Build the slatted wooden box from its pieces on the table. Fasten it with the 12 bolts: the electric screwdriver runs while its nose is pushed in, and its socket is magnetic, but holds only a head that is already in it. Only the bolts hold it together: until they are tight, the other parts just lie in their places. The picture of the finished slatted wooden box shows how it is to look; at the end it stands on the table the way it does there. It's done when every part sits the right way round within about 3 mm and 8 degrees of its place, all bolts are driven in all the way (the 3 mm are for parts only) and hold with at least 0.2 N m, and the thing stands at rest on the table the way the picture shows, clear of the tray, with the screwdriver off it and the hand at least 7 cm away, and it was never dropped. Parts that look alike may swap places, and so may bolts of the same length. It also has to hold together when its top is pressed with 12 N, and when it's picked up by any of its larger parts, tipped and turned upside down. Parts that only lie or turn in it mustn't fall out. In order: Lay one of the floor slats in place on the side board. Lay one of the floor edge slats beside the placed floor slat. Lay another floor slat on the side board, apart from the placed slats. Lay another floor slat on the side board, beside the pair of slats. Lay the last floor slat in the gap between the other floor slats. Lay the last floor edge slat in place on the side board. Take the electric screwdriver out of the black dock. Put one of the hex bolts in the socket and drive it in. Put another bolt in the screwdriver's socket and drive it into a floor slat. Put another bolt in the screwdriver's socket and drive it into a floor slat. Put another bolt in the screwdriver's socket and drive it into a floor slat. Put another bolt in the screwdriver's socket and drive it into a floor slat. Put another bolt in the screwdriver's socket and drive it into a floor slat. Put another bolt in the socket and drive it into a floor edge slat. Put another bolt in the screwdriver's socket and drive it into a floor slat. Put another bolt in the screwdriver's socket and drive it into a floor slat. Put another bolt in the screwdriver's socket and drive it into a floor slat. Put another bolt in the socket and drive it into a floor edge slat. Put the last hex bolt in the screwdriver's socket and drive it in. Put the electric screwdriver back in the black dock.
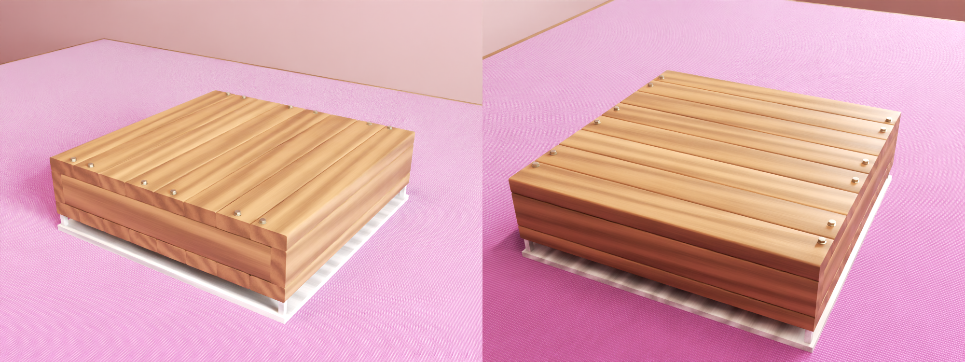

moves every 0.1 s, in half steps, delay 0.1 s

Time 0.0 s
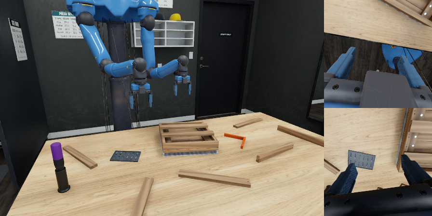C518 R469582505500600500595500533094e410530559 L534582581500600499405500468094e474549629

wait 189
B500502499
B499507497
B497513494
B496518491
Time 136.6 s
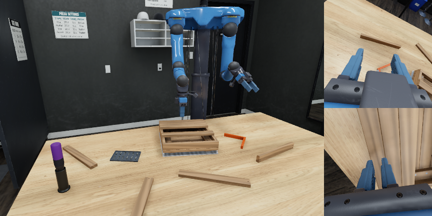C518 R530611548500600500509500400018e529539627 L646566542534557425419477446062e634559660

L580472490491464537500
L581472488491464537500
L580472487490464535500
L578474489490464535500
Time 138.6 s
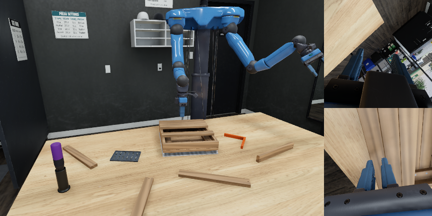C518 R530611548500600500509500400018e529539627 L737535526536572441583446484062e674533613

L581470485479464529500
L582470487479464529500
L582470487479462529500
L582468487477462528500
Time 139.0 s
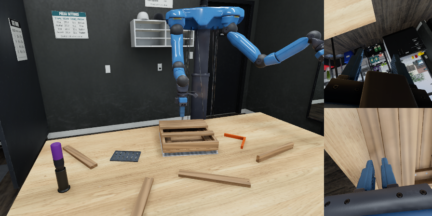C518 R530611548500600500509500400018e529539627 L754529523536572440592464512062e685521609

L585466486477464528500
L582468487479466527500
L572472486478470524500
L554478490483476517500
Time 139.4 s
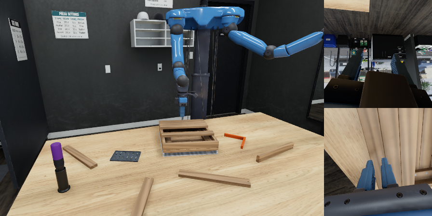C518 R530611548500600500509500400018e529539627 L772522519537570438590489541062e696505607

L535484492488484511500
L521492493493492505500
hold
L500498500
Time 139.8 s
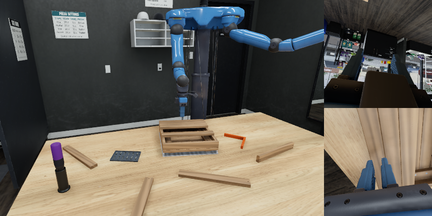C518 R530611548500600500509500400018e529539627 L779520518538568437586500551062e699498606

L497500500500500500500
hold
hold
hold
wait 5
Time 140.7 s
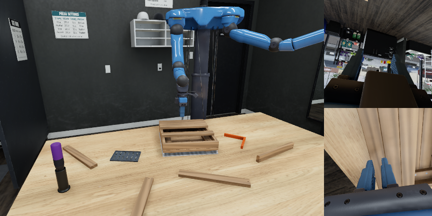C518 R530611548500600500509500400018e529539627 L779520517538568437586500551062e699498606

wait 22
B501499499
B503494496
R500500500 B508486490
B513478484
B518470478
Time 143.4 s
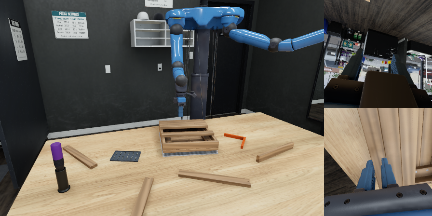C518 R524610548499600500506500400018e521539626 L773521513536568436587500549062e690498601

B522462472
B526456468
L493494499 B527452465
B528449463
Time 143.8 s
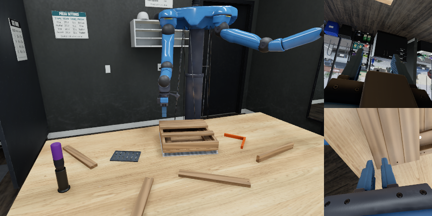C518 R491611547500600500498500400018e495539626 L735520490530568433591500541062e660498584

B529448462
B530449462
B529450463
B527453465
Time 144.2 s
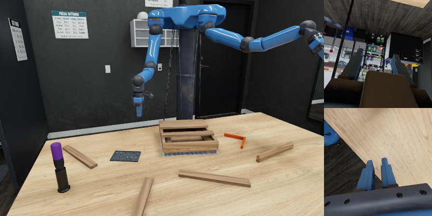C518 R449611552500600500486500401018e462539629 L685520466522568430595500530062e622498569

B524457468
B521463473
B517471478
B513479484
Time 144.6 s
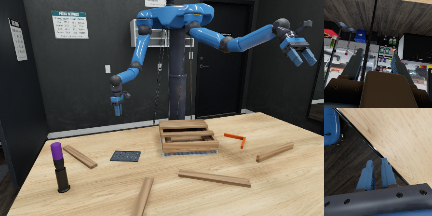C518 R417611558501600500477500403018e439539634 L643519451516568429598499522062e593498560

B508487490
hold
B502499498
B505498497
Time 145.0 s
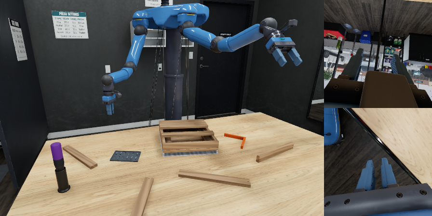C518 R408611561501600500474500403018e434539636 L632519448515568428598499519062e586498558

B509496494
B512495491
B516494489
B519492487
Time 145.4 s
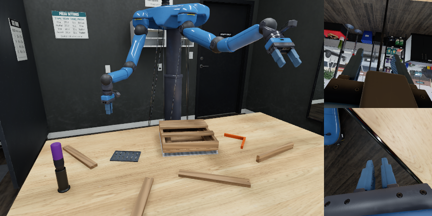C518 R403611561500600500472500404018e429539634 L624520443512568428599500517062e579498553

B521491485
B523490483
B526490481
B528489480
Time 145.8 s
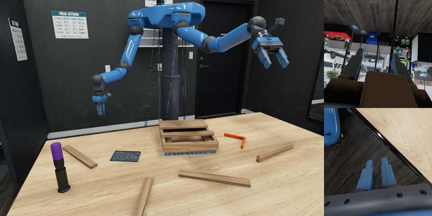C518 R386611559500600500467500406018e417539632 L601520429508568427599500511062e563498543

B530487479
B531486477
B533486476
B533486476
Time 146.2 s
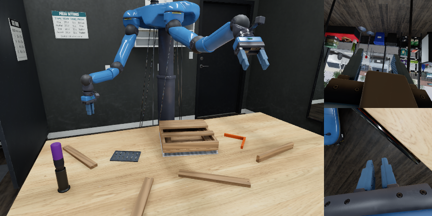C518 R369611559500600500461500408018e402539630 L574520417504568427600500505062e541498531

B534486476
B533486476
B533486476
B532486476
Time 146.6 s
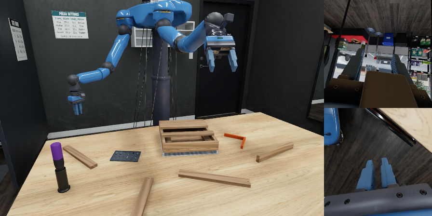C518 R344611561500600500454500411018e386539629 L537520402498568427600500497062e517498520

B531487477
B530487478
B529488480
B526489481
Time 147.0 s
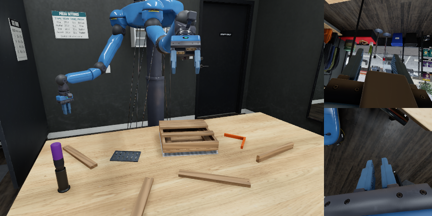C518 R327611564500600500448500414018e370539629 L510520393493568427600500491062e494498511

B523490483
B521491485
B518493487
B515494489
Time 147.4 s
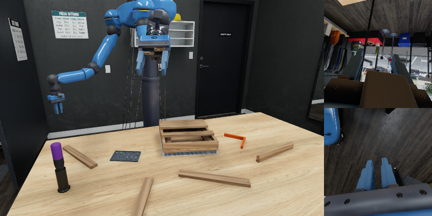C518 R312611567500600500444500417018e360539629 L486520387490568427599500486062e478498506

B512495491
B509496494
B505498496
hold
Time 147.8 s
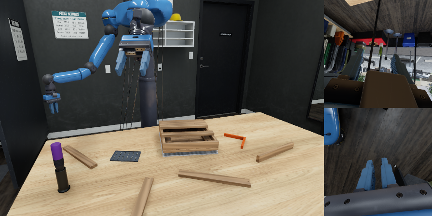C518 R305611569500600500442500418018e355539630 L475520385488568428599500483062e471498504

hold
hold
hold
hold
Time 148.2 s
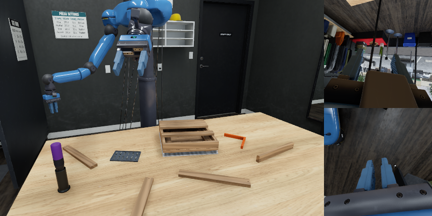C518 R306611569500600500442500419018e356539630 L475520385488568428599500483062e471498504

hold
hold
hold
hold
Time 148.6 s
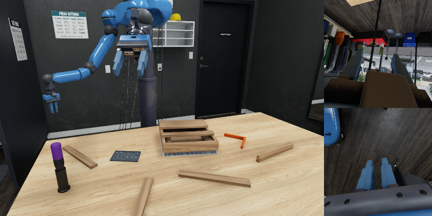C518 R305611569500600500442500419018e356539630 L475520385488568428599500483062e471498504

hold
hold
hold
hold
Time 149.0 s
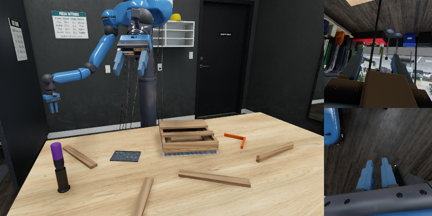C518 R305611569500600500442500419018e356539630 L475520385488568428599500483062e471498504

hold
R500502500 L500502500
R500508500e500508500 L502508501
R500514500e500518500 L502514501
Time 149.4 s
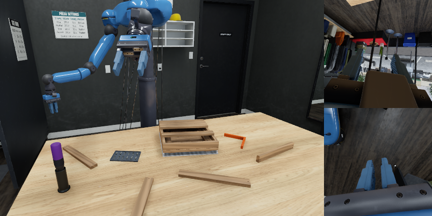C518 R305611569500600500442500419018e355540630 L475520385488568428599500483062e471499504

R500520500e502524501 L500522500
R500526500e502528501 L498526499e500526500
R500534500e500534500 L499532502e500534500
R500540500e500542500 L500538500e500540500
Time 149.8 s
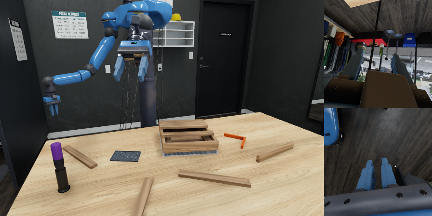C518 R305617569500600500442500419018e356546630 L475526385488568428599500483062e471505504

R500544500e500548500 L500544500e500546500
R500548500e502552501 L500548500e500552500
R500554500e500558500 L502554501e500556500
R500558500e500566500 L502558501e501562498
